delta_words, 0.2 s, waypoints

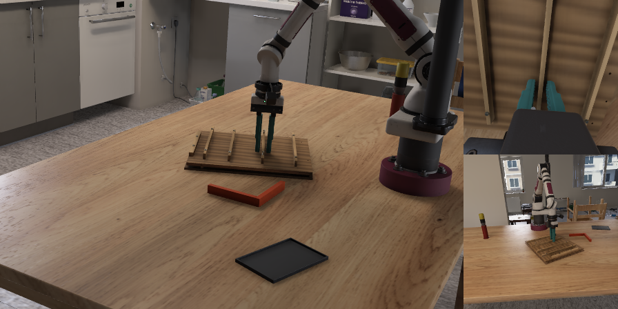R 115 529 1614, 0 100 0, 100 0 -6, 17. Camera 567, 2 32 95, 100 -6 0

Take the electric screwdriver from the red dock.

R up 11
